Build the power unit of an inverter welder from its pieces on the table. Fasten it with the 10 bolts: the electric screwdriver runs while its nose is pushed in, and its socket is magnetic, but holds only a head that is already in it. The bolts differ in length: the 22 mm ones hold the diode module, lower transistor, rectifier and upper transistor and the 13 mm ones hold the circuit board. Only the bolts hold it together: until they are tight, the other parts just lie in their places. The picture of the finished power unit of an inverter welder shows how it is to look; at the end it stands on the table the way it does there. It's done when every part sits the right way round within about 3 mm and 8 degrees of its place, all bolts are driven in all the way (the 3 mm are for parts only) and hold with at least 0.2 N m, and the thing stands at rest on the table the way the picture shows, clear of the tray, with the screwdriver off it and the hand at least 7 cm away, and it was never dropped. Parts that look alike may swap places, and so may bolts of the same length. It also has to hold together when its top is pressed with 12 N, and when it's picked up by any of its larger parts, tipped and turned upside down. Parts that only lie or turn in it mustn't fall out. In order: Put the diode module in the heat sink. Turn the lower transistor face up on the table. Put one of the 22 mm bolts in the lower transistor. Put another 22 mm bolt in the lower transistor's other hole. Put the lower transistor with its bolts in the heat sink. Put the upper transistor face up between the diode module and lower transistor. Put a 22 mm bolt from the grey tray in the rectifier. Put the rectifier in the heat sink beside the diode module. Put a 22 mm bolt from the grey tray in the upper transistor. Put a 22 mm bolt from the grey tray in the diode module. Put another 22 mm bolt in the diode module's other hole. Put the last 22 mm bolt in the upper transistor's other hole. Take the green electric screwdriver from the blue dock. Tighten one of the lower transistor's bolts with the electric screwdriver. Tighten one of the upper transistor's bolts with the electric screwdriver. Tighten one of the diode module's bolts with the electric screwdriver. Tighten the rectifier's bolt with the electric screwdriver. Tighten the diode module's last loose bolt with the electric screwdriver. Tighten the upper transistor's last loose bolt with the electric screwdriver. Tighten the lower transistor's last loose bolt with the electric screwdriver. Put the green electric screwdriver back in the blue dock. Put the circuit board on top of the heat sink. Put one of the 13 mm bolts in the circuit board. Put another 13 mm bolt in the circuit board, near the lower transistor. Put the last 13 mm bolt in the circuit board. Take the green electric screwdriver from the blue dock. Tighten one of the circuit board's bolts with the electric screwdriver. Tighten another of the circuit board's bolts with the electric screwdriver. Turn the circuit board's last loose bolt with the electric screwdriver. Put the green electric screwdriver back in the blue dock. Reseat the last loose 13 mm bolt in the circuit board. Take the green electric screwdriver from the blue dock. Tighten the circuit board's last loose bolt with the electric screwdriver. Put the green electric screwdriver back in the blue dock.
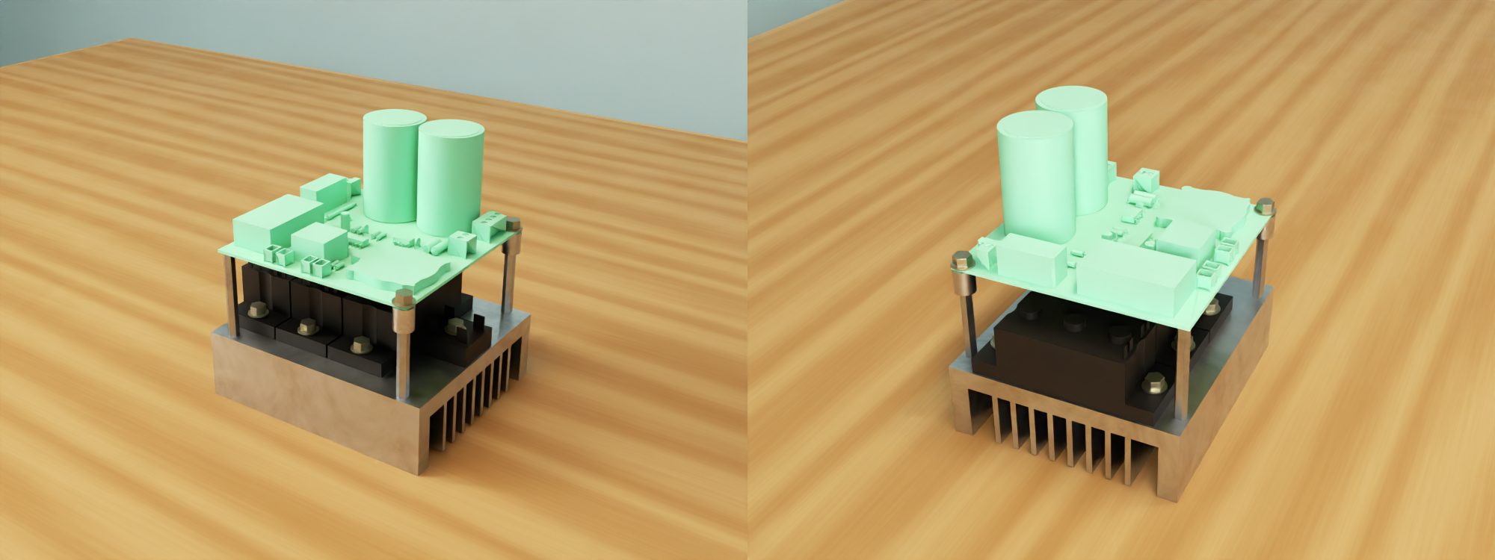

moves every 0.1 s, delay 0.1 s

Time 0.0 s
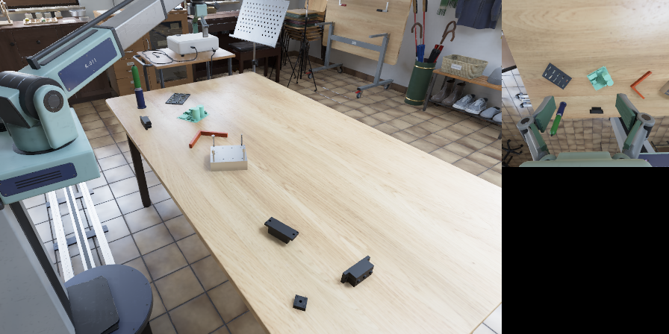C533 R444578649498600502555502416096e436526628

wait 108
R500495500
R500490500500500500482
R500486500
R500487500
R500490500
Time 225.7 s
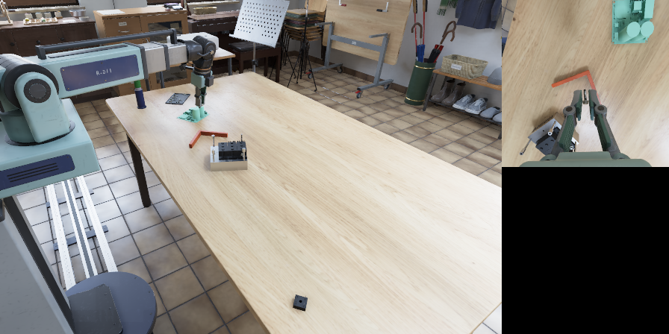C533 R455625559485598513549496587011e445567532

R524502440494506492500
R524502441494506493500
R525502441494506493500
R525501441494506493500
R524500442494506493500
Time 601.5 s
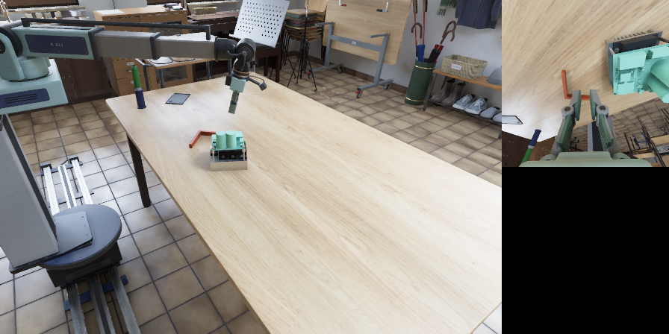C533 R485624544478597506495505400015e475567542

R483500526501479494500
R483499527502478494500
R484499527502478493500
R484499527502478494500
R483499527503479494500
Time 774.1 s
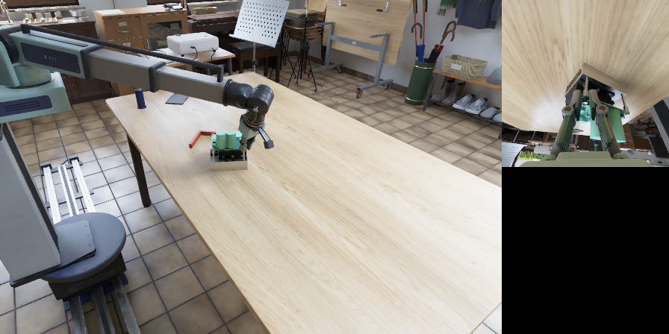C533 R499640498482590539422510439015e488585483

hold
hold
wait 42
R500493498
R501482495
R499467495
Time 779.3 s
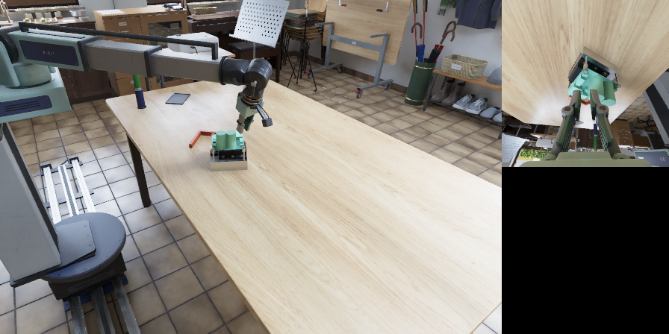C533 R497619499482590539422510439015e485568483

R485442516
R482445520
R477450526499499500500
R472454532498499499500
R467460537
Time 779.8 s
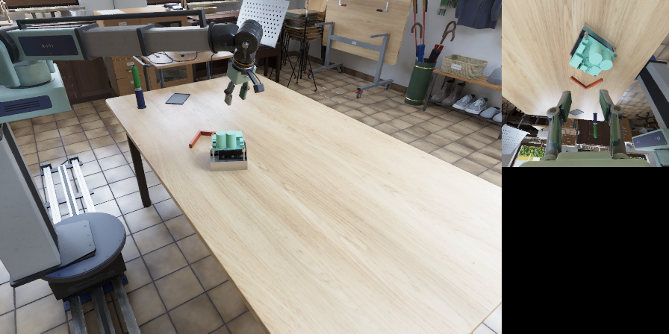C533 R489595507482591538422510438048e479547490

R463467539497500499500
R460475541497500499500
R459481542497500499500
R457487544497499498500
R456490544497499498500
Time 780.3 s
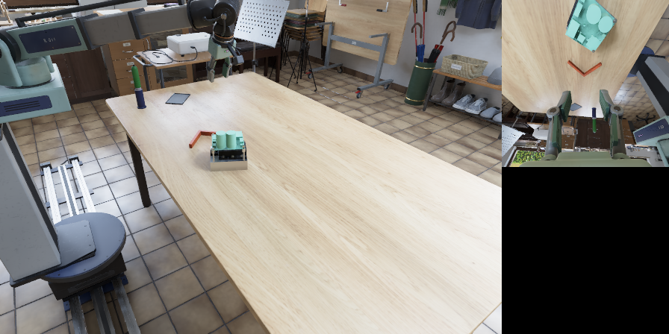C533 R474583524484593534422509438048e463535507

R456493544496499498500
R458495542496500498500
R459497543496500498500
R458499544497500498500
R457500547497499498500
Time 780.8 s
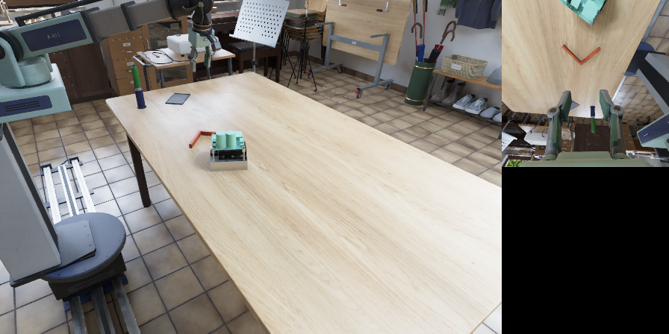C533 R456581542487595528423508437048e443532526

R457502548497499498500
R458502548496499498500
R458502546496500498500
R458502545497500498500
R457502545497500498500
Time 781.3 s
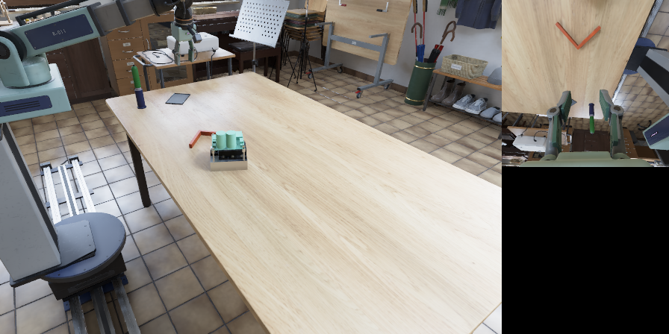C533 R438581562489597522424506436048e424532546

R456501545497499498500
R456499545497499498500
R456497545496499498500
R457496546496499498500
R457498546497499498500
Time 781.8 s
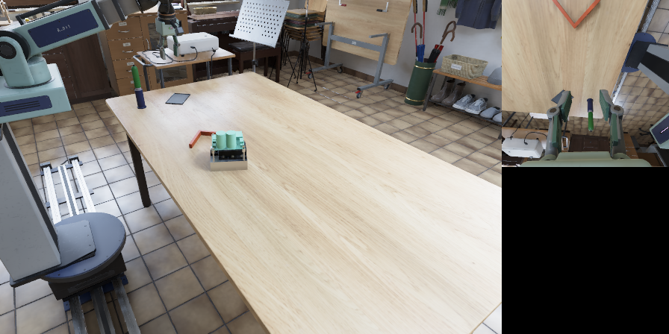C533 R420581582493598517425505434048e405532564

R457500546497499498500
R457502546497500498500
R456504547497500498500
R455505547497499498500
R454506547497499498500
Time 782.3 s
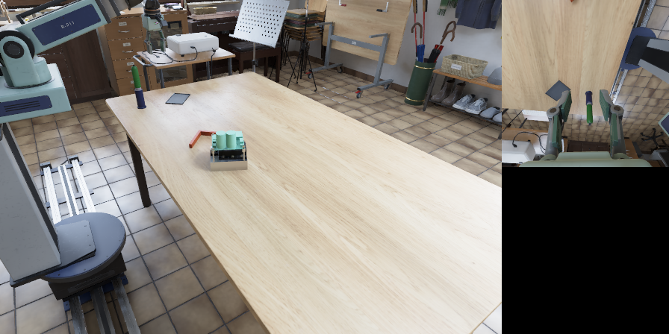C533 R402582602496599511425504434048e388532582

R454506547497499498500
R454505547497499499500
R455505546497499499500
R456507544497499499500
R458510544497500498500
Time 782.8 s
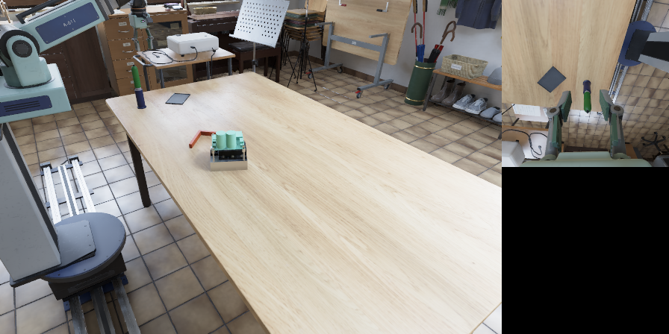C533 R383584621499600505426503432048e370534600

R459514545498500498500
R461521543498500499500
R462530539
R467538533499499500500
R472541529
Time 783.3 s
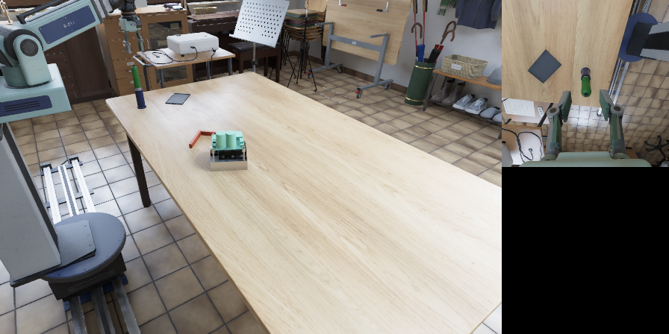C533 R367593639501600501427502432048e356539617

R480538521
R488532513
R494522505
hold
hold
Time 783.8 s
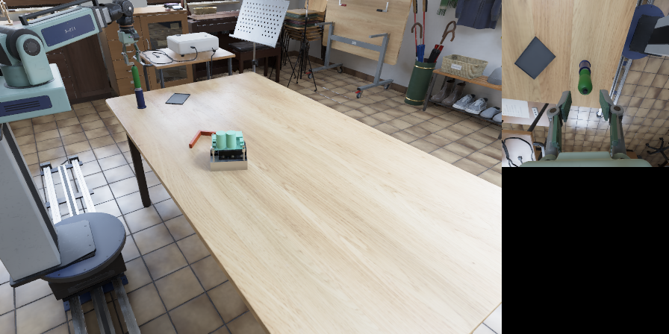C533 R360606646501600501427502432048e349551624

hold
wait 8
R500502500
R501509500501500500500
R501519500502500500500
R501529500
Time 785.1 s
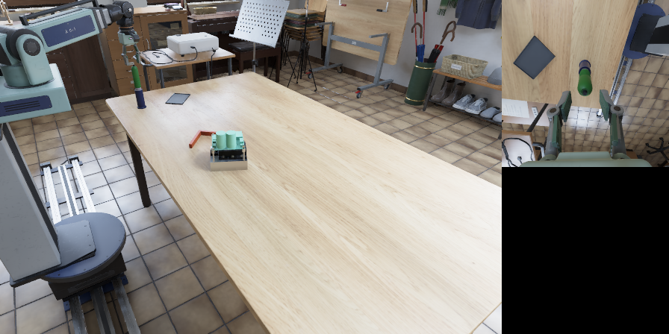C533 R360608646501600502427502431048e349552624

R500536500
R500539500
R500539500
R500534500
R500527500
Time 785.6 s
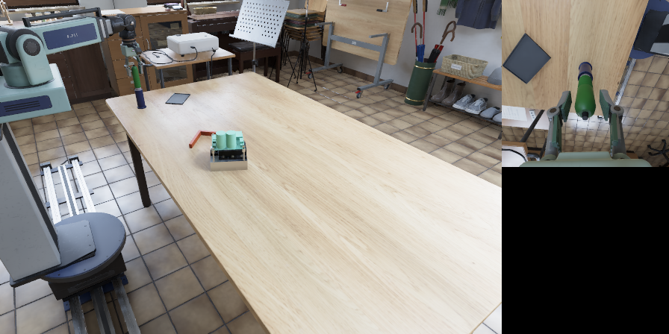C533 R360622646501600503427503431048e349564623

R500516500
hold
R500502500
hold
hold
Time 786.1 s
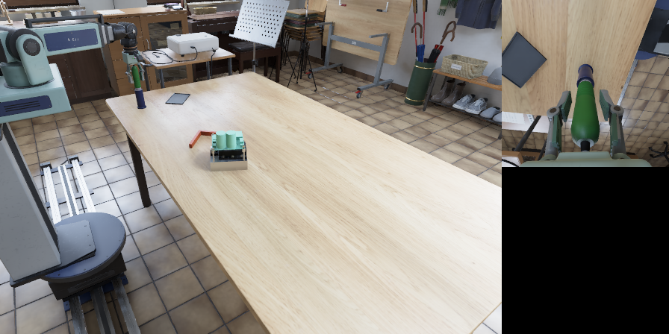C533 R360629646501600503427503431048e349569623

hold
hold
R500500500500500500460
R500500500500500500460
R500500500500500500460
R500500500500500500470
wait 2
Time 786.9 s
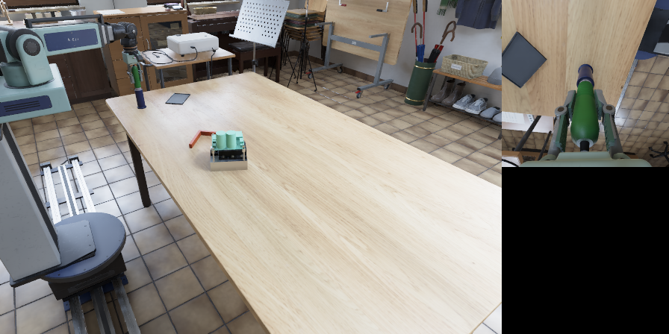C533 R360629646501600503427503431031e349569623

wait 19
R500490500
R501478501
R500464501
R499456501
R499452500
R500451500
